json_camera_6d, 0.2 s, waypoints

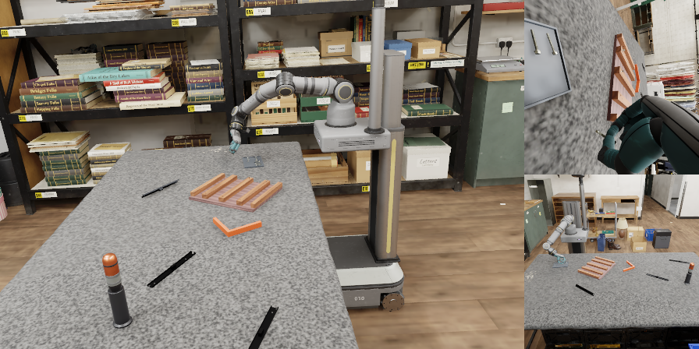R -151 -100 2139, -44 89 14, 31 30 -90, 0, tips 15 34 90, 16 44 91, 6 36 58. Base. Camera 743, -6 -93 -36
{"arm": {"position": [-0.151, -0.100, 2.139], "rotation": [0.845, 0.351, 0.404, 0.308, 0.298, -0.903], "gripper": 0.000, "thumb": [0.015, 0.034, 0.090], "index": [0.016, 0.044, 0.091], "middle": [0.006, 0.036, 0.058]}, "base": [0.000, 0.000, 0.000]}

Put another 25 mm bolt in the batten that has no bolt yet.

{"arm": {"position": [-0.188, -0.100, 2.141], "rotation": [0.671, 0.575, 0.468, 0.343, 0.319, -0.883], "gripper": 0.000, "thumb": [0.015, 0.035, 0.089], "index": [0.016, 0.043, 0.091], "middle": [0.006, 0.036, 0.058]}, "base": [0.000, 0.000, 0.000]}
